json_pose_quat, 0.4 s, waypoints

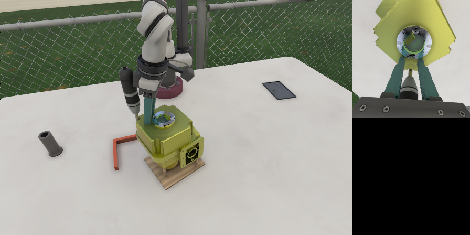R 439 -117 209, -10 -16 -98, 92 -39 -3, 26. Camera 866 -125 561, -74 15 -65, 22 97 -4
{"arm": {"position": [0.439, -0.117, 0.209], "rotation": [0.040, 0.828, 0.552, -0.087], "gripper": 0.026}}

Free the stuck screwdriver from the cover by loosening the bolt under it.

{"arm": {"position": [0.439, -0.117, 0.207], "rotation": [0.039, 0.828, 0.552, -0.087]}}
